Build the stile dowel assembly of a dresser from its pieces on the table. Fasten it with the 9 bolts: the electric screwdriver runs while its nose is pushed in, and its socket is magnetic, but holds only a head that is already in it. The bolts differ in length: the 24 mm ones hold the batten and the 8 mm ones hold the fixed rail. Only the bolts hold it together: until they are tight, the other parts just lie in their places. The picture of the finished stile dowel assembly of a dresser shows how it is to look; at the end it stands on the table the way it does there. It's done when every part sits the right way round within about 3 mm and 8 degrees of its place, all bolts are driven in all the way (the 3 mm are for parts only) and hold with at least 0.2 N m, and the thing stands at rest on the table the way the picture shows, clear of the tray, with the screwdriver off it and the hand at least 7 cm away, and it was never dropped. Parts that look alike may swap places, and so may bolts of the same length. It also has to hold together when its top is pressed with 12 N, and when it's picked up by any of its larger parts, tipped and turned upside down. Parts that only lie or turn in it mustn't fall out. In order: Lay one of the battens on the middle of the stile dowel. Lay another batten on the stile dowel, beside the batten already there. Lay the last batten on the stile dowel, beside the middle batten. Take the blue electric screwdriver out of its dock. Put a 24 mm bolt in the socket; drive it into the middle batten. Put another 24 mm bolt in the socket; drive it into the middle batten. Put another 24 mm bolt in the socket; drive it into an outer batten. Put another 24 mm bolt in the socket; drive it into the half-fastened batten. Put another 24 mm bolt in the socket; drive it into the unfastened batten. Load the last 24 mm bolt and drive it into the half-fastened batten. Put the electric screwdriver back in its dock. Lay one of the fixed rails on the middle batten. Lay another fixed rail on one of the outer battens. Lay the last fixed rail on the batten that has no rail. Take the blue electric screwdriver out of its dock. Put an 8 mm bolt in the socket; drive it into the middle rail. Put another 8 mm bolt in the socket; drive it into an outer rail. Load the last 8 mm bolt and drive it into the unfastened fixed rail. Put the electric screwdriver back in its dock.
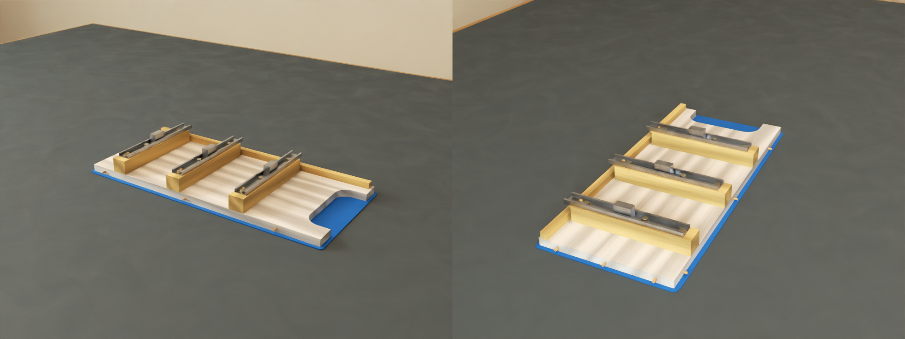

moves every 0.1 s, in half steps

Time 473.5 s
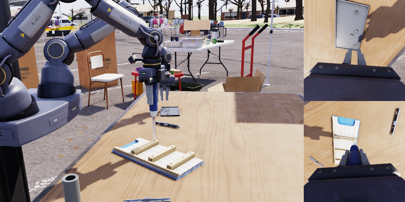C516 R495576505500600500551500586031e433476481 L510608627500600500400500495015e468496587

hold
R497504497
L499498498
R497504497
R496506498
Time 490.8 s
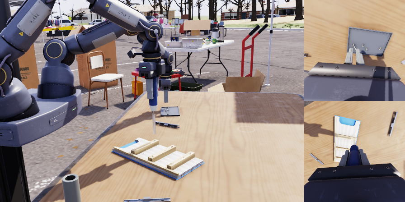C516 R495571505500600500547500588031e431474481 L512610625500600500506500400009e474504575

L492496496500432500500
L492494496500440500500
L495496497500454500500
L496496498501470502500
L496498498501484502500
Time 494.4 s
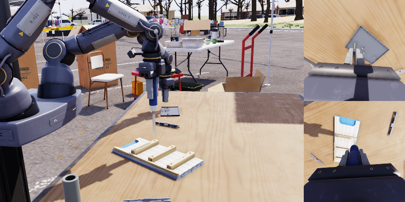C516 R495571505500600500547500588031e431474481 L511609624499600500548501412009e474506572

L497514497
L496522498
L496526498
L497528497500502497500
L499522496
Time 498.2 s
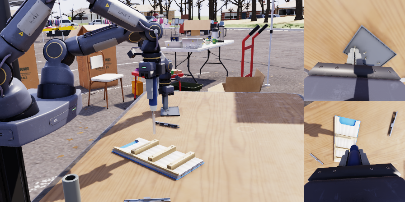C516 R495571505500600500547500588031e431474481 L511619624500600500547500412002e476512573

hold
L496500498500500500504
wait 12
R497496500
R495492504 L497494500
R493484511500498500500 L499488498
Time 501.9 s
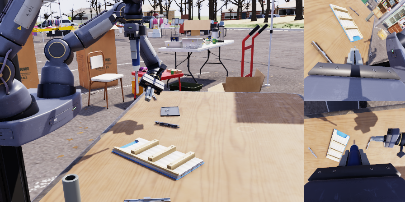C516 R480539536500600499523501597031e417465490 L488588559480543412412452496002e465494595

L470486421449522451500
L472486422450518453500
L475486430455512459500
L477486435463508465500
L480484449475504476500
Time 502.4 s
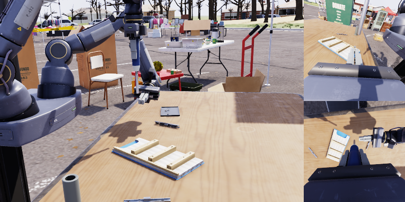C516 R480539536500600499523501597031e417465490 L482585541478513403403492521002e468504599

L485484460487502487500
L491488474
L496492485
L496494493502500499500
hold
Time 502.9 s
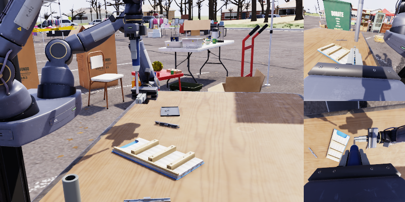C516 R480539536500600499523501597031e417465491 L480582535478508403402499522002e468503598

hold
hold
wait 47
R499502498502518499500
R500508497502544499500
R499512498500564500500
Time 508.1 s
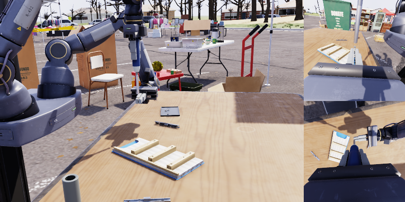C516 R480540536500600500536500593031e417465491 L480582535478509403402499522002e468503598

R499512498500572500500
R497510500500566500500
R497506497500556500500
R497502497500536500500
R497500497
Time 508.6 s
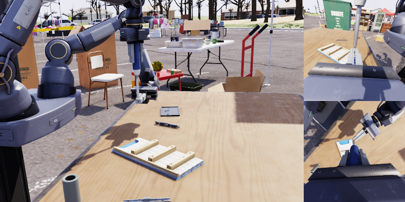C516 R480543536500600499578501563031e415465495 L480582535478509403402499522002e468503598

R497498497502504499500
hold
R499498498
hold
hold
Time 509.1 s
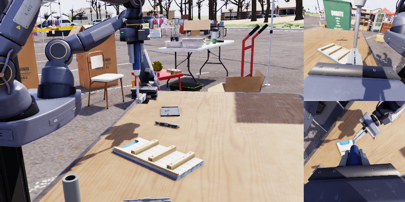C516 R480543536500600500579500562031e415465495 L480583535478509403402499522002e468503598

hold
hold
R496498498499488498500
R496498498499464498500
R497498497500444500500
R500498497500438500500
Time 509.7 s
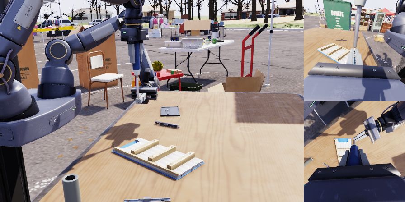C516 R480543536500600499563501578031e416465494 L480582535478509403402499522002e468503598

R500498500502438499500
R498498501502438499500
R496496501502438499500
R494496499502438499500
R496496498502436499500
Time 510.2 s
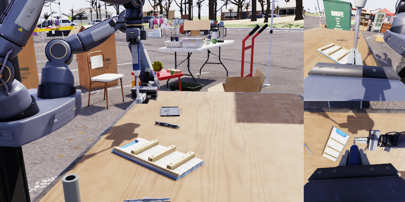C516 R480543536500600499507501600031e419466490 L480582535478509403402499522002e468503598

R497498497502436499500
R499498498500436500500
R499498498500438500500
R499498498502462499500
R497498497502508499500
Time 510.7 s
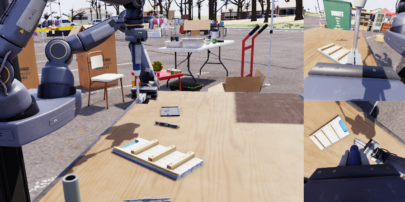C516 R480543535500600500462500593031e421467487 L480582535478509403402499522001e468503598

R497496500502546499500
R497496500500562500500
R497498500502564499500
R497498500502564499500
R497496500502564499500
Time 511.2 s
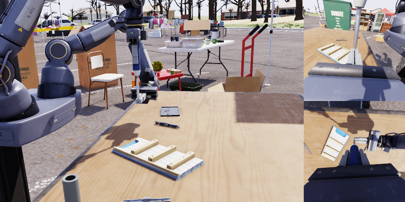C516 R480543536500600500516500599031e419466489 L480582535478509403402499522002e468503598

R497498500500564500500
R499498498502562499500
R499498498502562499500
R499496498500564500500
R499496498499564498500
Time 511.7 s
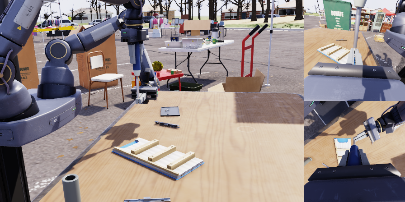C516 R480543536500600500566500575031e417465493 L480582534478509403402499522001e468503598

R497498497499550498500
R497498497500520497500
R497498497499498498500
hold
R497498497500496500500
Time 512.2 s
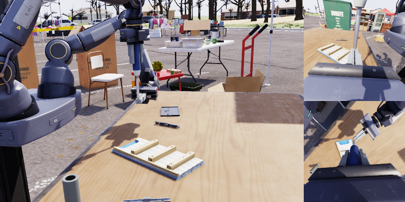C516 R480543536500600500576500565031e416465495 L480582534478509403402499522001e468503598

hold
hold
R497496500499500498500
hold
L499498498500500500515
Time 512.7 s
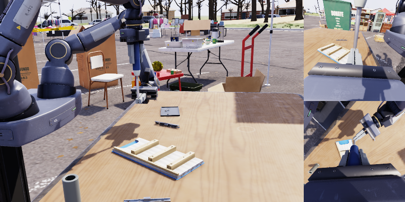C516 R480543536500600500575500566031e415465495 L480582535478509403402499522001e468503598

L499498498500500500511
hold
hold
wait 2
L497500500
L498500504
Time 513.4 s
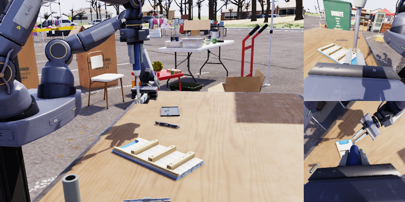C516 R480543536501600500575500566031e415465495 L480582535478509403402499522012e468503598

L499500511
R497494497 L504502520503500497500
R496494493 L505502525509502492500
R499496480500498500500 L504502520520502483500
R498502463500494500500 L500500513532504476500
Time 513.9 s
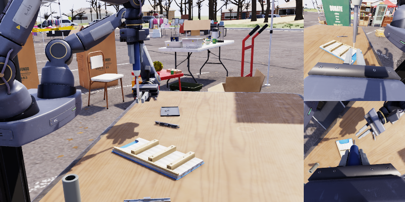C516 R480543534500600500575500566031e415465494 L481583540478516404403503523012e466500599

R495512441500490500500 L497500503541508468500
R494524424500486500500 L496498498549510465500
R495534413500484500500 L497498497553512461500e454406445
R497538409500484500500 L497498500556516461500
R496538407500484500500 L497496500556518464500
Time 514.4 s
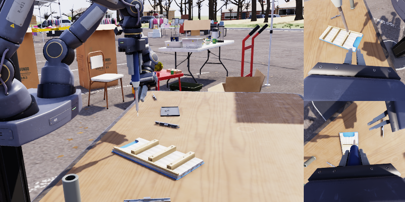C516 R480551513500600500565500576031e415461483 L481583540483565426411522540012e456478587

R494536409500484500500 L496494501556520467500
R494534409500484500500 L497494503557522471500
R494536409500484500500 L498492504558524473500
R497538419500486500500 L501492504558526475500
R498540432497488500500 L498490504556528477500
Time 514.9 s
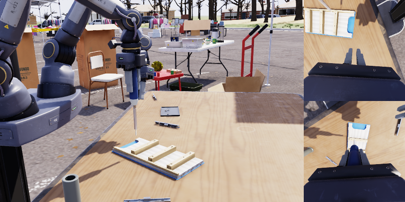C516 R479562491500600500554500584031e415461471 L481582541492595470428515568012e442463570

R500536456499492498500 L498490504551526480500
R499530474500496500500 L499490506544520487500
R498520488500498500500 L498492504532514492500
R499512498 L498494504519508495500
L497498503509504498500
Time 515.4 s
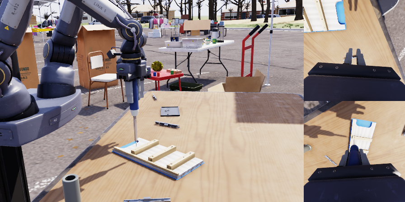C516 R479569486500600500551500586031e418463469 L482580542500600499439501579012e433460553

hold
hold
L497498500
hold
hold
hold
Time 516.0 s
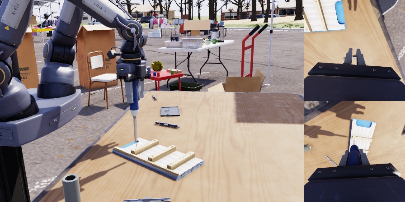C516 R479569486500600500551500586031e419463469 L482580542500600500439500580012e433460552

hold
hold
hold
hold
hold
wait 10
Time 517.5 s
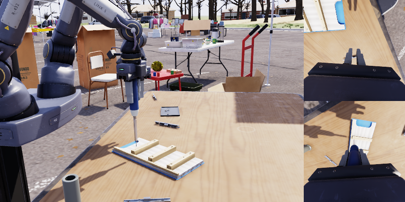C516 R479569486500600500551500586031e419463469 L481580542500600500439500580012e433460552

hold
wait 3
R497498500
R497502503
R494504505
R492508506
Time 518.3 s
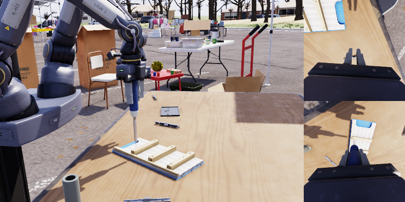C516 R479569487500600500551500586031e419463469 L481580542500600500439500580012e433460552

R493508504
R494506502
R497504500
R497504500
R497504500
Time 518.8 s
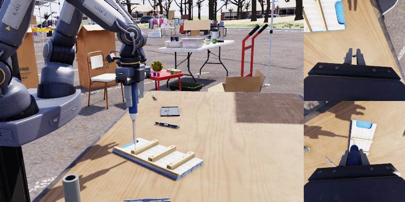C516 R478572487500600500551500586031e420463469 L481580542500600500439500580012e433460552

R498502501
hold
hold
hold
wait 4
R497502500
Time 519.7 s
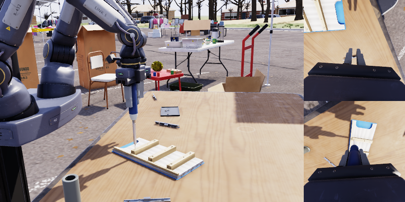C516 R478572487500600500551500586031e420464470 L481580542500600500439500580012e433460552

R497510500
R497516500
R498512501
R498508501
R497506500
